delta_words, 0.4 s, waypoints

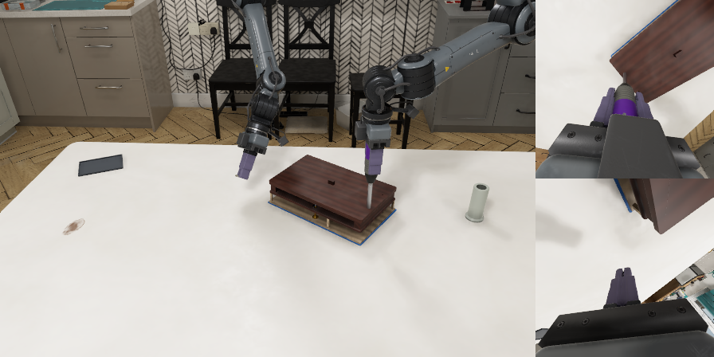R -106 725 1156, -34 79 -50, 48 -32 -82, 2. L 230 602 979, 0 100 0, -3 0 100, 35. Base. Camera 812, -3 54 84, 100 5 0

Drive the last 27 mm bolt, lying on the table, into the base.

R left 9 up 13 near 14 tipnear 5 ccw 14 tipleft 9 close 1 L right 1 down 5 away 1 tipaway 0 close 10 B500500500
